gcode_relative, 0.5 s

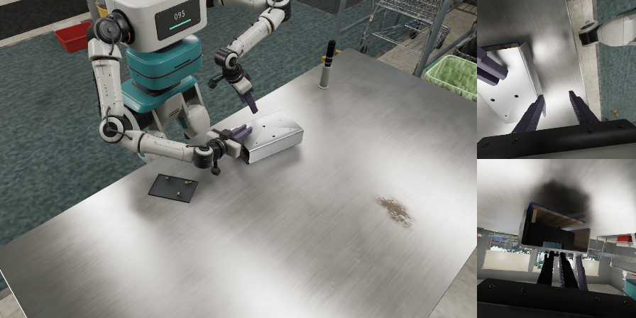R 462 -2 850, -11 97 -23, -99 -11 -1, 14. L 384 109 862, 10 40 -91, -95 31 3, 64. Base. Camera 1125 -832 1745, -46 54 -70, 76 65 1

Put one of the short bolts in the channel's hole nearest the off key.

T1 G91 G1 X-0.3 Y0.5 Z-2.3 A0.0 B0.0 C0.0 S28.6
